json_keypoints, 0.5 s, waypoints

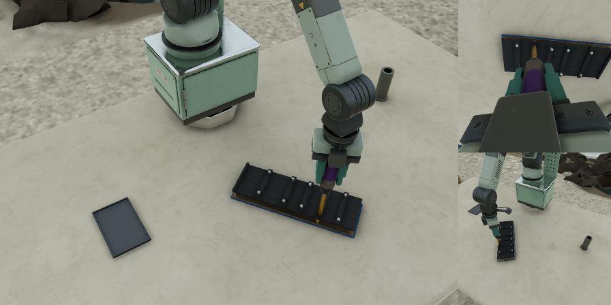R 522 17 166, -1 0 -100, -63 -78 1, 33. Camera 944 -500 898, -59 36 -72, 53 85 -1
{"arm": {"points": [522.6, 17.2, 286.2, 538.5, 37.7, 166.0, 504.8, -3.7, 166.4]}}

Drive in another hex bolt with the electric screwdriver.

{"arm": {"points": [522.0, 17.1, 282.9, 527.7, 24.8, 162.9, 514.9, 9.1, 163.0]}}
